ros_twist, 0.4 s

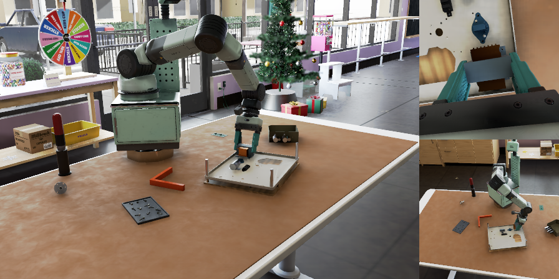R 126 377 54, 33 -19 -92, -49 -87 0, 61. Camera 1654 178 572, -95 4 -30, 5 100 -2

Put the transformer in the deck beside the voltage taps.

twist: {linear: {x: -0.001, y: 0.000, z: -0.014}, angular: {x: 0.00, y: 0.00, z: 0.00}}
gripper: {position: 0.051}
